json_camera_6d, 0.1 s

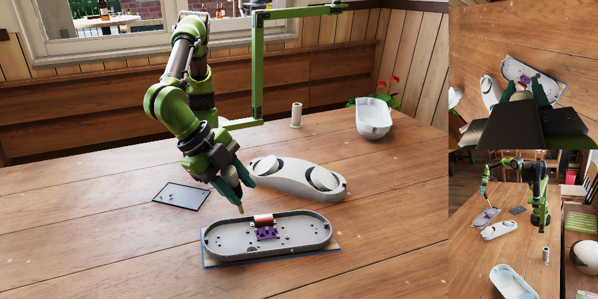R 32 80 593, 60 72 36, -64 70 -33, 35. Camera 556, -5 -87 -49
{"arm": {"position": [0.032, 0.080, 0.593], "rotation": [0.487, 0.037, -0.873, -0.638, 0.698, -0.326], "gripper": 0.035}}

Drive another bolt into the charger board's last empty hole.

{"arm": {"position": [0.051, 0.066, 0.597], "rotation": [0.590, -0.110, -0.800, -0.540, 0.683, -0.492], "gripper": 0.000}}
